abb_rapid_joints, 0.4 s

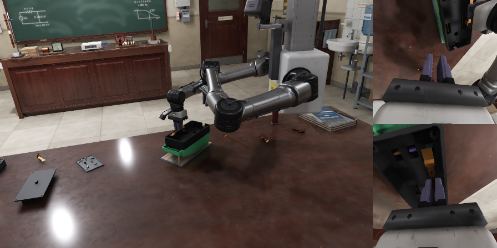R joints 73 11 -79 72 72 -92 4, 592 -11 141, 0 0 -100, 82 -57 0, 7. L joints 82 32 -69 120 88 -99 114, 433 74 308, 10 -15 -98, 46 -87 18, 14. Torso joints 313. Base. Camera 474 1374 779, 5 -91 -41, -100 -3 -6
T_ROB_R: MoveAbsJ [73.4,10.9,-78.7,72.0,72.0,-92.3,3.6], vmax, fine, tool0;
T_ROB_R: g_MoveTo 6.8;
T_ROB_L: MoveAbsJ [82.0,32.1,-68.7,120.1,88.3,-99.0,114.0], vmax, fine, tool0;
T_ROB_L: g_MoveTo 14.0;
Set_torso [313.4];
Set_base [0.0,0.0,0.0];

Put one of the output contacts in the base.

T_ROB_R: MoveAbsJ [71.7,10.2,-79.4,70.3,70.7,-90.5,2.9], vmax, fine, tool0;
T_ROB_R: g_MoveTo 0.2;
Set_base [0.1,-0.2,0.0];
